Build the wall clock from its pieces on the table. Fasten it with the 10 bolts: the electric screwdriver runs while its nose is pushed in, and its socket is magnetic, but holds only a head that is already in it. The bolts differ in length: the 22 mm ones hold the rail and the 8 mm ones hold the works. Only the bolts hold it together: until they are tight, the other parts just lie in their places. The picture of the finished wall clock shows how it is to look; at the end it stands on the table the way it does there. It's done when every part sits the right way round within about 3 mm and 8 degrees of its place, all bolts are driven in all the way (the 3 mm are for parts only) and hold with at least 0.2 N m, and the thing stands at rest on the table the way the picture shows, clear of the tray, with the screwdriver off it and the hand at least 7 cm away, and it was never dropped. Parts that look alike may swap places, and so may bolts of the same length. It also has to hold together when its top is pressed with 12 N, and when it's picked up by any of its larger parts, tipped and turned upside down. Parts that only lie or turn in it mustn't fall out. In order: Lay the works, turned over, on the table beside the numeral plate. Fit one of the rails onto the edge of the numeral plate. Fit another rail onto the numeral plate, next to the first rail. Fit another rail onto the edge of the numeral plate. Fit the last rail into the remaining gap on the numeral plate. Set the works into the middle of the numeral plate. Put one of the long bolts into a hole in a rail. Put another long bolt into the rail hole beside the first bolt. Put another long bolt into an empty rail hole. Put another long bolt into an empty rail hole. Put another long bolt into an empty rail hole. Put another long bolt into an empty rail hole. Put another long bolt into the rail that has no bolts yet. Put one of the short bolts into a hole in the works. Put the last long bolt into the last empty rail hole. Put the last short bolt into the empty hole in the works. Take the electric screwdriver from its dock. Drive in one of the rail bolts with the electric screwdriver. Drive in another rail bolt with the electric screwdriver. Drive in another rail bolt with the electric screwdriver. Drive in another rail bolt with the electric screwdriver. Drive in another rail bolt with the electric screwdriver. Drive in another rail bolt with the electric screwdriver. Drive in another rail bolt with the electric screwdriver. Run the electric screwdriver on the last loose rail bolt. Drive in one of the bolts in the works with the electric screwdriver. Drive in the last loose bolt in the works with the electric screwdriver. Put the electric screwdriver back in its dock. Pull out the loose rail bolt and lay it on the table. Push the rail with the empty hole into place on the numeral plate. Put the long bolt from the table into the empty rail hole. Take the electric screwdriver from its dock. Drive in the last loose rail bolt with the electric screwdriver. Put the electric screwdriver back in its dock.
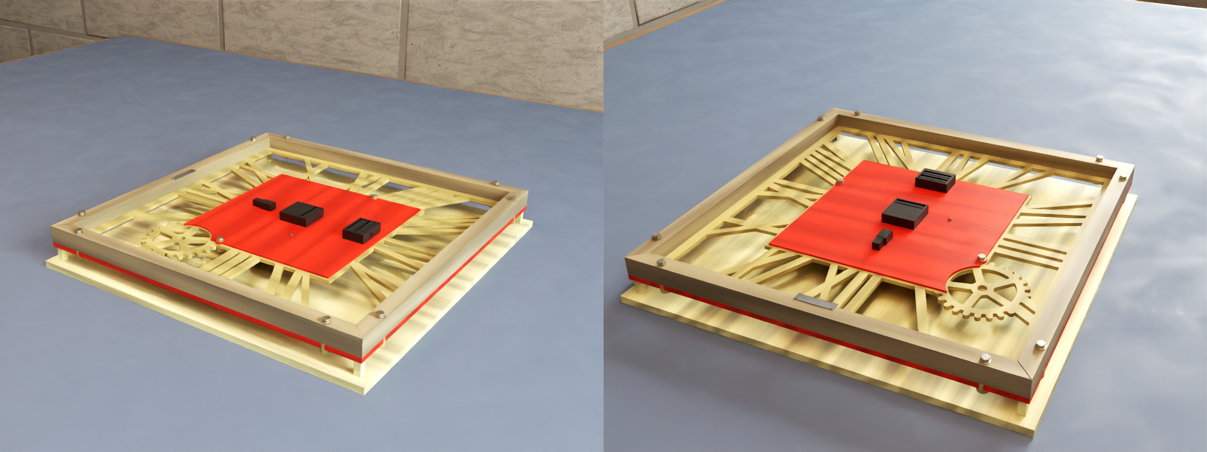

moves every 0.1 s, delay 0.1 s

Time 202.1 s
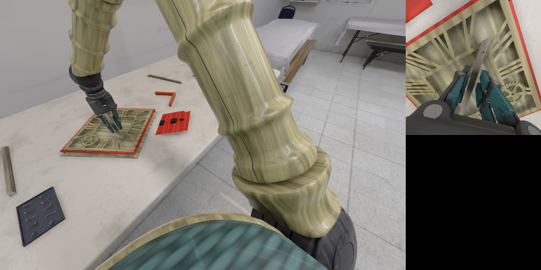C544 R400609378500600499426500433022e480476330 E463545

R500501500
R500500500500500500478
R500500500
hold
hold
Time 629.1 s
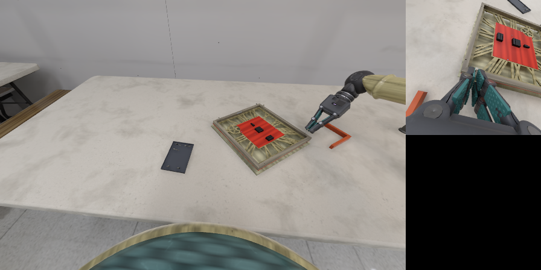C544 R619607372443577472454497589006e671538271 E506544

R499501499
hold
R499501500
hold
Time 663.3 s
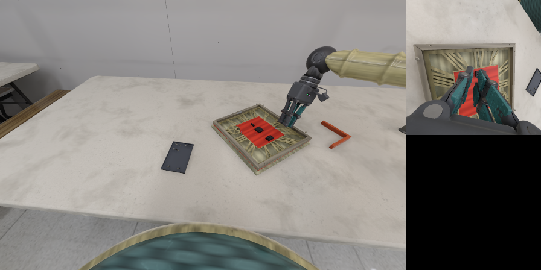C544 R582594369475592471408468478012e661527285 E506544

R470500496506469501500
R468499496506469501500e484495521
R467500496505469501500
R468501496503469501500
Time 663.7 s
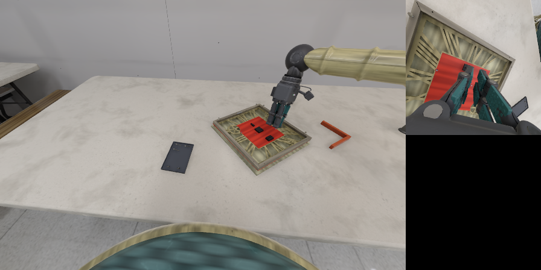C544 R569593367487595471429471436012e654525295 E506544

R469500495502468501500e480495524
R470499495501468501500
R470500497500469501500e478498525
R470500496499469501500
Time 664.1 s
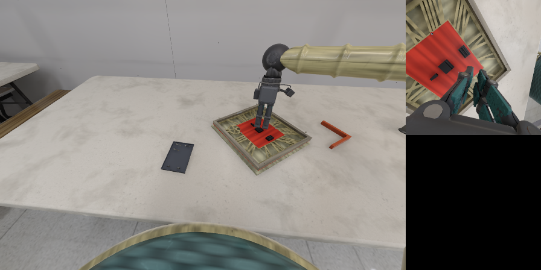C544 R556594365500596471467472410012e645523306 E506544

R470500494498468501500
R469499493497468501500e474499525
R468499494497469501500
R468500495495469500500e470501526
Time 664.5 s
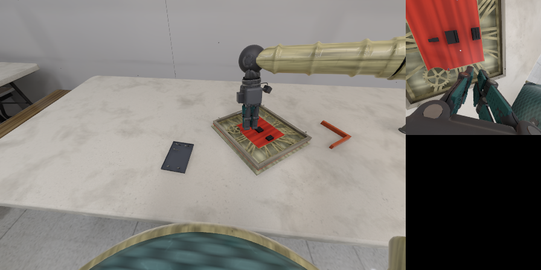C544 R543593363513595471513469406012e634521316 E506544

R469500496494469500500
R469500497493469501500
R470500496492469501500e462485519
R469499496491470500500e455472514
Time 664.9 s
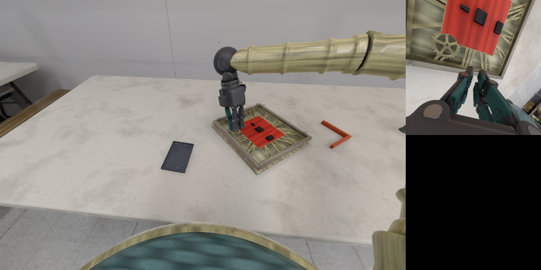C544 R529593362526592471554462425012e619519327 E506544

R468498497490470500500e452471511
R469498496489470500500e452475510
R470498495488470500500e451474507
R469498495487471501500e451477506
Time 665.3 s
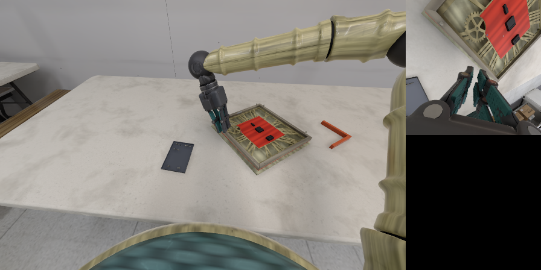C544 R516593360539588472580453464012e597508331 E506544

R470498495487472501500e452482505
R471499496486472500500e450482503
R469499497485472500500e443478498
R467499496483473500500e443483498
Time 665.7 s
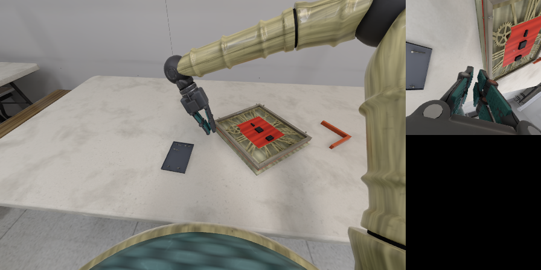C544 R503592359550582473586451511012e574499333 E506544

R468498496482473500500e444485496
R471500496482474500500e446488495
R470500496481475500500
R469501496480475499500
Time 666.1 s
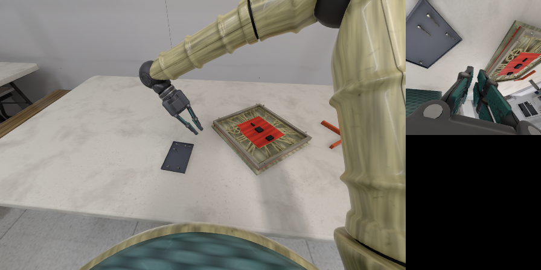C544 R490592357561575474573460555012e553496333 E506544

R470502497479476499500
R468499496479477499500
R468497496479477499500
R474501496481481499500e471520508
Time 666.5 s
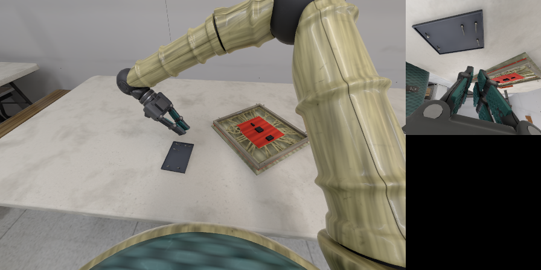C544 R476591356571566475547483587012e539506339 E506544

R482508495486487500500e477513504
R491510495492493500500
R497509498497497500500
R500513502499499500500
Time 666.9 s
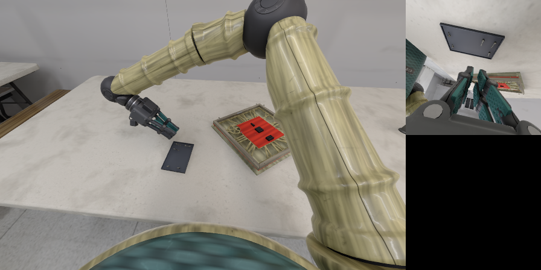C544 R469594354575562476531499595012e533511341 E506544

R501521503e498515508
R500525502
R499523501500500500500
R499515500
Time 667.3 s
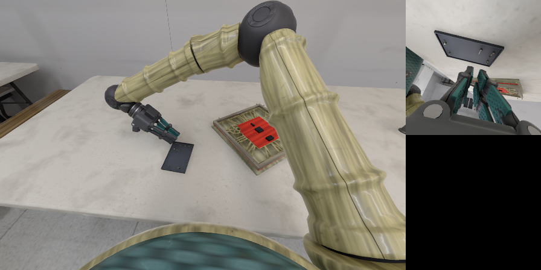C544 R469604355575562476531500595012e531517343 E506544

R499506500
hold
hold
hold
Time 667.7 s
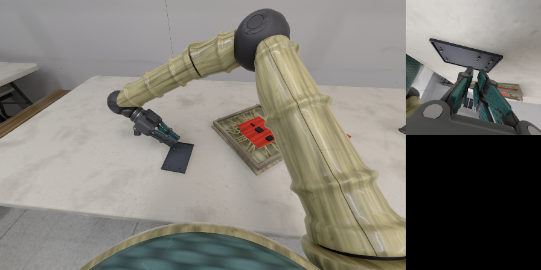C544 R469606355575562476530500595012e531518344 E506544

hold
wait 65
R501505499
R501512498
R501514499
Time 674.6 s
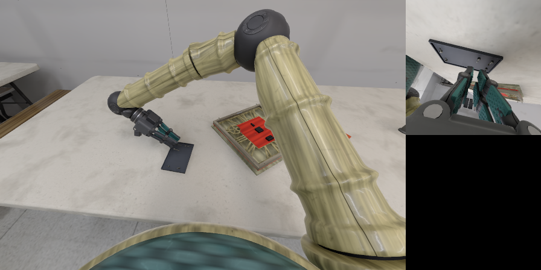C544 R469609355575562476530500595012e530519344 E506544

R501512499
R501509499
R501507500
R501504500
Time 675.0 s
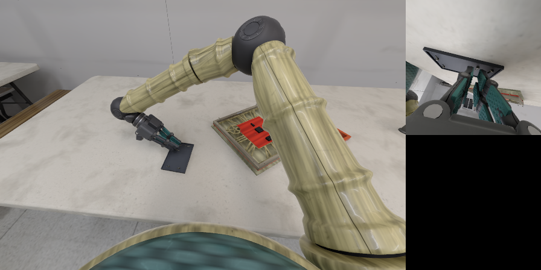C544 R469613355575562476530500595012e530521345 E506544

hold
hold
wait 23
R500500501
R500501501
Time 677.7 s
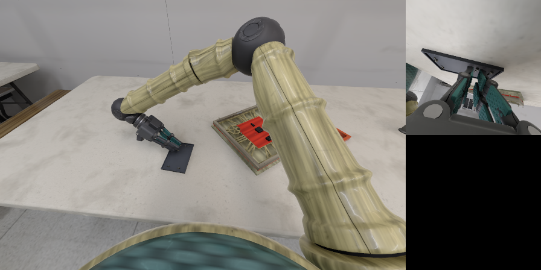C544 R470613355575562476530500595012e530521345 E506544

hold
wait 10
R500500500500500500488
hold
hold
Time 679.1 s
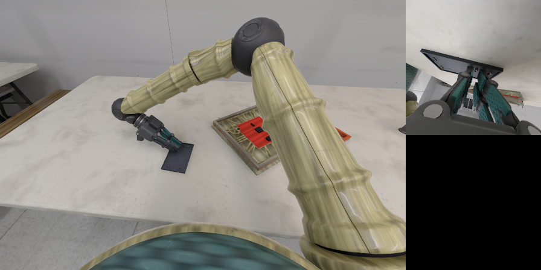C544 R470614355575562476530500595007e530522345 E506544

hold
hold
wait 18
R500493500
R501484500501500500500
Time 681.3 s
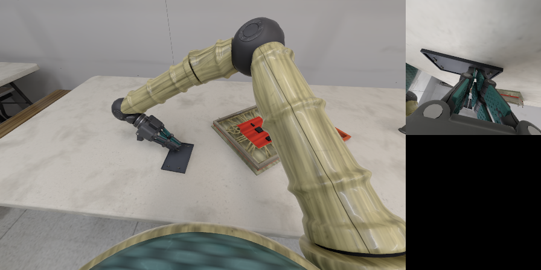C544 R470613355575562476530500595006e530521345 E506544

R506481499505504499500e508485495
R512485497511508498500
R515491495514510498500
R515494495515511498500
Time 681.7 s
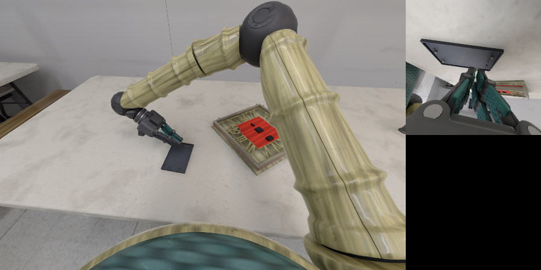C544 R474606354574563478539486591006e534513342 E506544

R515495495515511499500
R515496495515511499500
R515496494515512499500
R516496495515512499500e510481489
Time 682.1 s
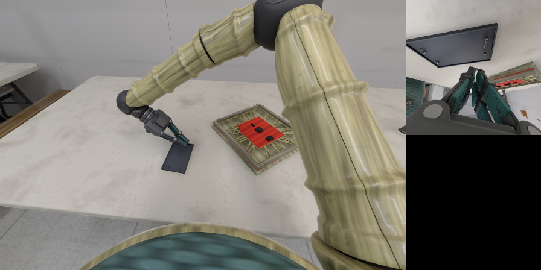C544 R481605351572566480553465577006e538503337 E506544

R516497495515512499500
R515498494515512499500
R515497494515512499500
R515497495515512499500
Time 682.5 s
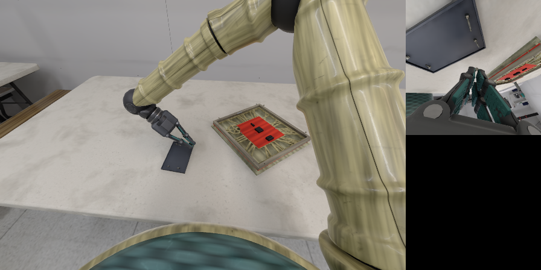C544 R487604349570569483564449557006e541494331 E506544

R515497495515512499500
R515498495514512499500
R514498495514512500500e507484487
R515498495514512500500
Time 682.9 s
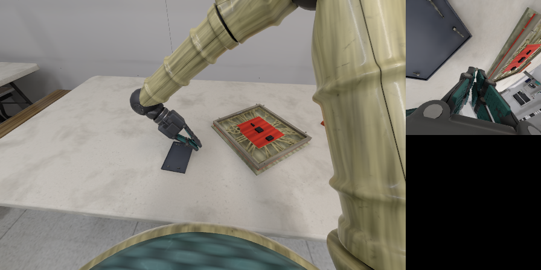C544 R494603347568571485572438531006e543486325 E506544

R515497495514513500500
R514496494514513500500
R515497494514513500500
R516497494514513500500
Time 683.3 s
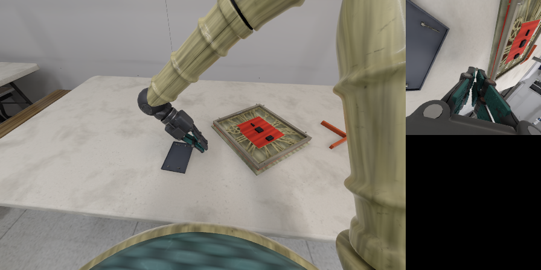C544 R500602344566574488575434503006e545479318 E506544

R516497495514513500500
R516497495514513500500
R516497495514513500500e506486483
R516498495514513501500
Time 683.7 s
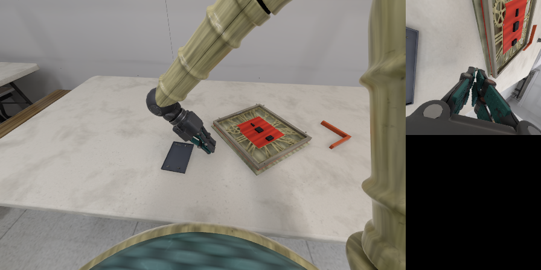C544 R508601342564576491572436474006e547472310 E506544

R516498495513513501500
R515497494513513501500
R515497493513514501500
R515496493513514501500
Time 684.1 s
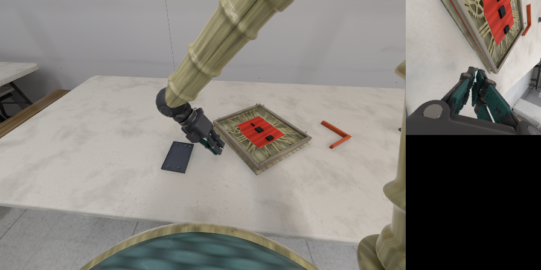C544 R514600339562578494565445448006e548465301 E506544

R516496494513514501500
R515497495513514501500
R515497495513514501500
R515497495513514502500
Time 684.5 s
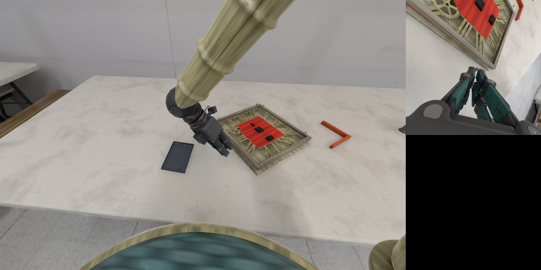C544 R521598337560580496552458426006e548459292 E506544

R515497495513514502500
R516496495512514502500
R516496495512514502500
R516497495512514502500
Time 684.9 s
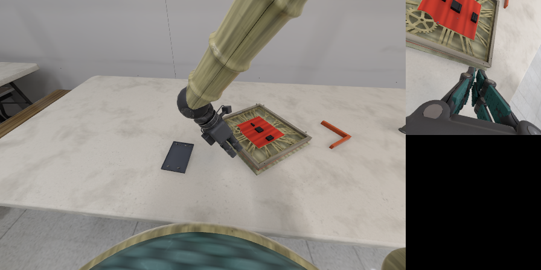C544 R528597334557582499535475410006e547454282 E506544

R516496495512514502500e511493486
R516496495512515502500e528497495
R516503495511514502500e530501503
R513511495510512502500e515502505
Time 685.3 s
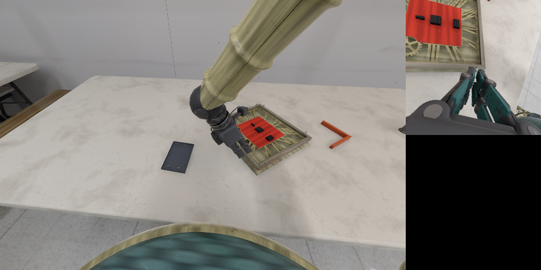C544 R535597332554584502515493401006e555453279 E506544

R506516497507508501500
R501518498
R500514500
hold
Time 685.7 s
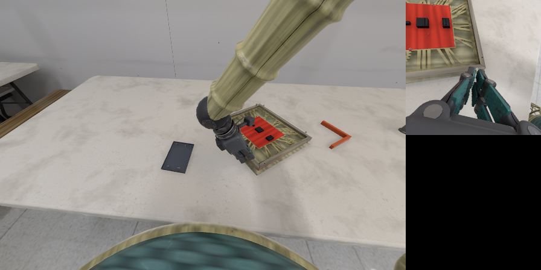C544 R537604331554584503508499400006e553455283 E506544

hold
hold
hold
hold
hold
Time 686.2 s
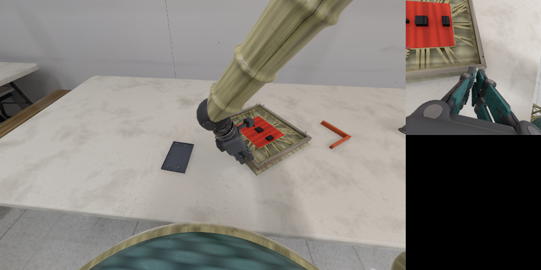C544 R537604331554584503508499400006e553455283 E506544

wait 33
R504502500
R508503501
R508504501
R505504500
